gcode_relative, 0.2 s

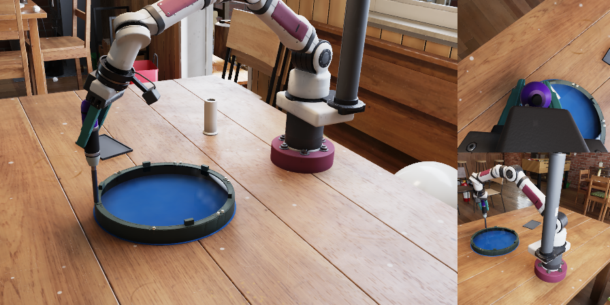R 579 51 185, 32 -31 -90, -69 -72 0, 30. Camera 787 1018 585, -44 -80 -41, -88 47 3

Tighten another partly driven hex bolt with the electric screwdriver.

G91 G1 X0.0 Y0.1 Z-1.0 A0.0 B0.0 C0.0 S0.0
